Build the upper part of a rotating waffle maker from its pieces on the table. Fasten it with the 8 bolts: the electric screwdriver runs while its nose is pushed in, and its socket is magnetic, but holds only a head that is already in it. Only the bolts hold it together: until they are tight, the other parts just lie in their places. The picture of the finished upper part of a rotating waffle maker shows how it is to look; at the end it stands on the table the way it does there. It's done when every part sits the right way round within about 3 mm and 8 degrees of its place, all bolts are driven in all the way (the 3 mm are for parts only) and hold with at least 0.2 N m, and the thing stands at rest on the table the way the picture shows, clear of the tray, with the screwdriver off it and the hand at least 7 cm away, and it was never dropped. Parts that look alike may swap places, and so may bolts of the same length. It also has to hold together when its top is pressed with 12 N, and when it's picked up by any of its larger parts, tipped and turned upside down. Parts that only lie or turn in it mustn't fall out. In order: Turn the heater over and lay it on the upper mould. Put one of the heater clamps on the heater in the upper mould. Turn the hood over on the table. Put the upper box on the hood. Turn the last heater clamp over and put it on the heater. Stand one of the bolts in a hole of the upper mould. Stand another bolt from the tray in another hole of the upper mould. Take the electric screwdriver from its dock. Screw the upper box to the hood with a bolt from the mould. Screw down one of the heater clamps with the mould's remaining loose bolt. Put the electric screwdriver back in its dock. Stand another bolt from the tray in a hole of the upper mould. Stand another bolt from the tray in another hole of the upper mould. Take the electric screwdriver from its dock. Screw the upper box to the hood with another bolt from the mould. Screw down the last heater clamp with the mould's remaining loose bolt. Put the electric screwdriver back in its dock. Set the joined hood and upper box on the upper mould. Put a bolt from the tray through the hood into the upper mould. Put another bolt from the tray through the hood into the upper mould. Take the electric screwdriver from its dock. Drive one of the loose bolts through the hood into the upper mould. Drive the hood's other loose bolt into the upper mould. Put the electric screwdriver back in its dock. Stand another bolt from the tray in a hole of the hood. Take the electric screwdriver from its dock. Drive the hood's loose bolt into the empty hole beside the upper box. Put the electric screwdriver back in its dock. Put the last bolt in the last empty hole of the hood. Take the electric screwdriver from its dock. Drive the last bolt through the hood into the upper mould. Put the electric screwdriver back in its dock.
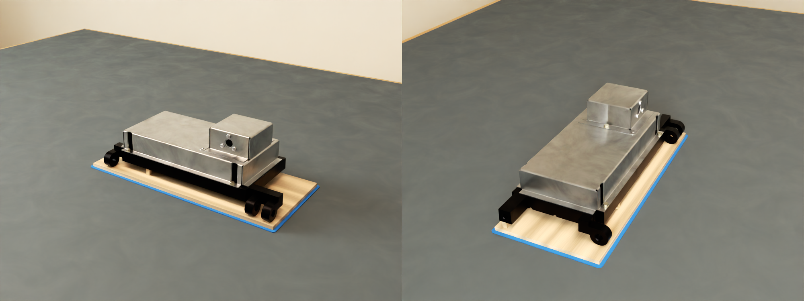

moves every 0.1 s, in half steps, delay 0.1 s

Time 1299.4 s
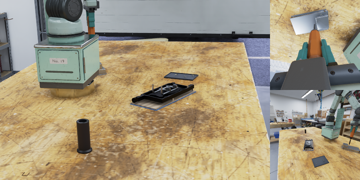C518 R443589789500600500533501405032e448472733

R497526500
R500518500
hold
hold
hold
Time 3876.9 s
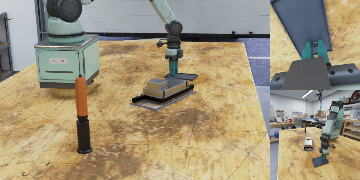C518 R546646758500600499449499414016e497522746

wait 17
R500502500
R500504500
R500504500
R500506500
R500506500
R500508500
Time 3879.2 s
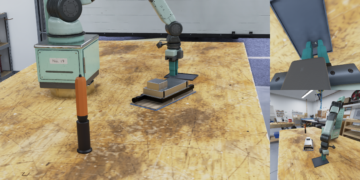C518 R546647758500600499449499414016e498523746

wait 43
R500502500
hold
hold
hold
hold
hold
hold
hold
hold
hold
hold
hold
hold
hold
hold
hold
hold
hold
hold
hold
hold
R500502500500500500497
hold
hold
hold
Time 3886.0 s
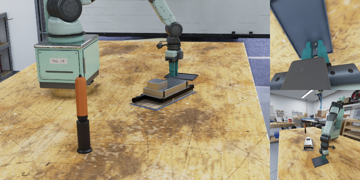C518 R546647758500600500449500414013e498524746

R501502498500500500497
hold
R500502497500500500497
hold
hold
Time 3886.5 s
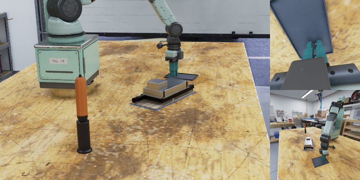C518 R546647758500600500449500414011e498524746

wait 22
R500498500
R500494500
R503488505
R507486511
R509490520
R512496526
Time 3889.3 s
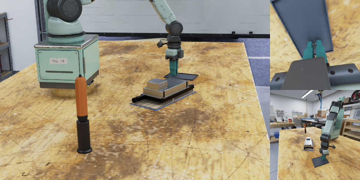C518 R547645760500600500449500414011e497523747

R510504526
R508508519500502500500
R504506511
hold
hold
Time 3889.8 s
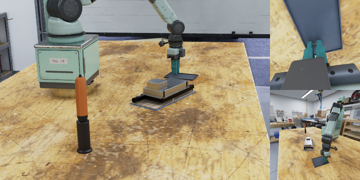C518 R549646764500600500448500414011e497527749

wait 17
R500502500
R500504500
R500506500
R499506502
R499506502
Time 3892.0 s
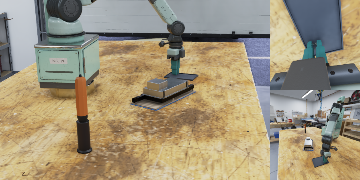C518 R549647764500600500448500414011e497527749

hold
R500504500
R500500500
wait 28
R500500500500500500506
hold
hold
hold
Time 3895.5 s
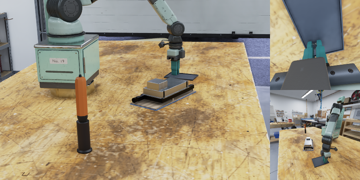C518 R549647764500600500448500414017e497527749

hold
hold
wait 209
R500496500
R500492500503498500500
R502486501504492498500
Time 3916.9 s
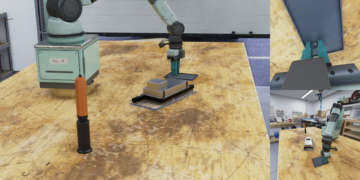C518 R549647764500600500448500414017e497527748

R500484500507484495500
R500482503512476492500
R500486500513470490497
R500488500513468487500
R497490500514468486500
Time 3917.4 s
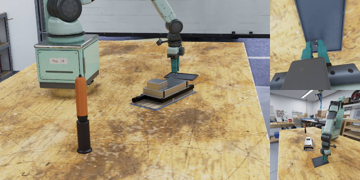C518 R549643764505599509466510406017e499519741

R500490500514466486497
R500490500514466486500
R500488500514468483500
R500488500512468482500
R499488502511468483500
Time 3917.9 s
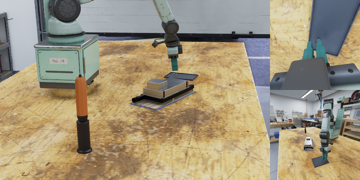C518 R549640764516595525501525403011e505514725

R500488500511468480500
R499490502511470480500
R499490502509470479500
R499490502509470479500
R499490502509470476500
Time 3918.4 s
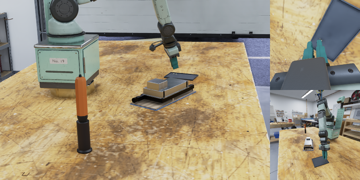C518 R548637765523590537530530409011e509515709

R499490502509470476500
R497490503508470475500
R499490502508472475500
R497490503507472472500
R497492503507474472500
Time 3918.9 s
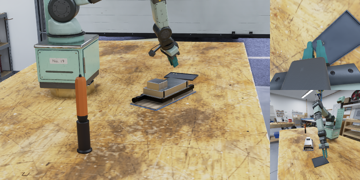C518 R548634765532579552562524425011e511518696

R497492503507476472500
R499490502506476471500
R499490504504476470500
R499492504504478473500
R498496506503480474500
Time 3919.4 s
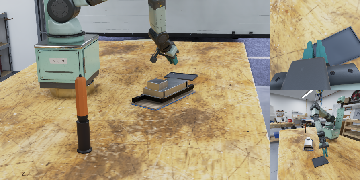C518 R548632766538568563581509441011e513523688

R499502504502486478500
R499504504503490487500
R500504500
hold
R500500500498500499500
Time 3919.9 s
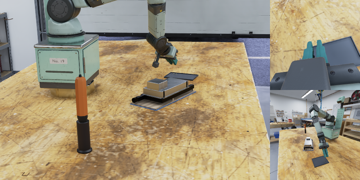C518 R547632767540563567586500448011e513526686

hold
R500500500500500500500
hold
hold
hold
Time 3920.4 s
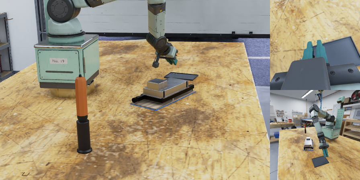C518 R548632767540563567586500448011e513526687

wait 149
R500498500
R500496500499502502500
R500492497499504504500
R500492497498508512500
R501494496499514520500
R503498497497518526500
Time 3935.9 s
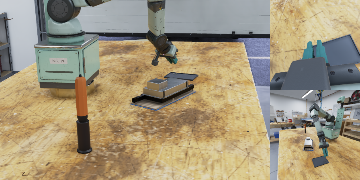C518 R548631766539568563581508442011e512523687

R503504497497522529500
R503506497496524530500
R503508497496526530500
R501508498494526529500
R503506497493528528500
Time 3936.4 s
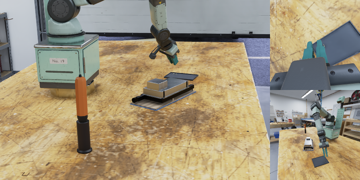C518 R548633765532579552561525425011e511518694

R503506497493528528500
R503508497493528528500
R501510496492528525500
R501508498491530524505
R501508498491532524500
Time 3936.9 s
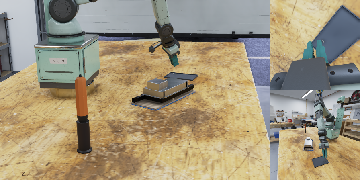C518 R549635765525588541535531412014e508514707

R503508500489532522500
R501510498489530522500
R500508500491532521500
R500508497489532520500
R500508500488532518500
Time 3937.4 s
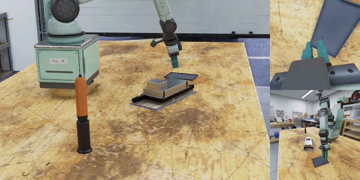C518 R549637764516595527503527404016e504512723

R501508498486534517500
R501510498486534517500
R500510500487534515500
R500510500486532514500
R501508498484532513500
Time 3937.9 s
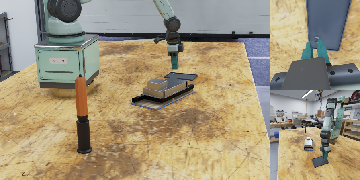C518 R549639764506599510467512406016e499516739

R501510498485532511500
R503514500487530510500
R500520500489522507500
R500520500493514505500
R500518500
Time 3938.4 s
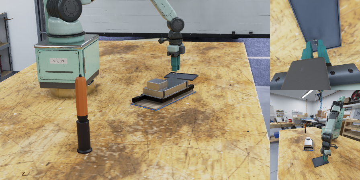C518 R549643764500600501448501414016e496524748

hold
hold
hold
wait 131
R500502500497502500500
R501504498
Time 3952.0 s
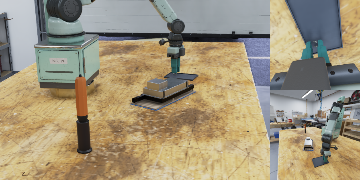C518 R549644764500600500448500415016e496526749

R500506500497500500500
R498506499497500503500
R499506502
hold
R500500500
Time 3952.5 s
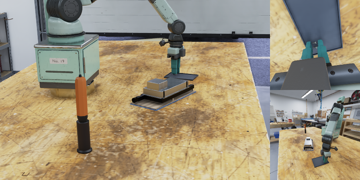C518 R549646764498600498447498415016e497528750

hold
hold
hold
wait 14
R502502501498500499500
R502506501
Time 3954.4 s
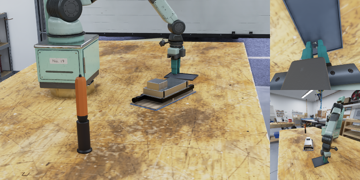C518 R549646764499600498447497415016e496528750

R500506500
R501506498
R500506500
R500506500
hold
